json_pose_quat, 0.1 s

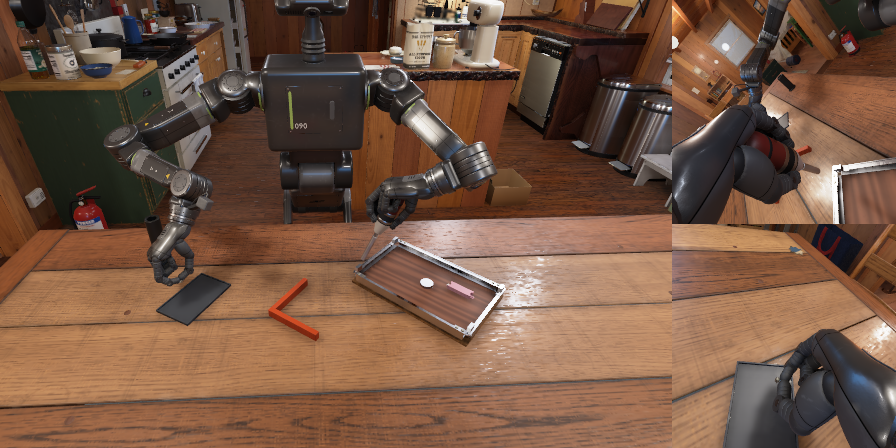R 500 -318 59, 25 21 -95, 64 -77 0, 0, tips 17 40 106, 19 52 108, 6 45 62, -10 43 56, -22 42 51. L 464 149 194, -2 -33 -94, 37 88 -31, 26, tips 15 -26 124, 24 -66 125, 6 -68 125, -10 -43 56, -22 -42 51. Base. Camera 1194 1 658, -84 5 -54, 5 100 0
{"right": {"position": [0.500, -0.318, 0.059], "rotation": [0.058, -0.928, -0.335, -0.154], "gripper": 0.000, "thumb": [0.017, 0.040, 0.106], "index": [0.019, 0.052, 0.108], "middle": [0.006, 0.045, 0.062], "ring": [-0.010, 0.043, 0.056], "little": [-0.022, 0.042, 0.051]}, "left": {"position": [0.464, 0.149, 0.194], "rotation": [0.023, 0.186, 0.968, -0.166], "gripper": 0.026, "thumb": [0.015, -0.026, 0.124], "index": [0.024, -0.066, 0.125], "middle": [0.006, -0.068, 0.125], "ring": [-0.010, -0.043, 0.056], "little": [-0.022, -0.042, 0.051]}, "base": [0.000, 0.000, 0.000]}

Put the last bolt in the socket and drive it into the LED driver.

{"right": {"position": [0.499, -0.301, 0.065], "rotation": [0.093, -0.893, -0.396, -0.192], "thumb": [0.020, 0.055, 0.096], "index": [0.022, 0.037, 0.097], "middle": [0.006, 0.045, 0.063], "little": [-0.021, 0.041, 0.052]}, "left": {"position": [0.464, 0.149, 0.195], "gripper": 0.011, "thumb": [0.016, -0.058, 0.112], "index": [0.022, -0.054, 0.122], "middle": [0.006, -0.057, 0.120]}}
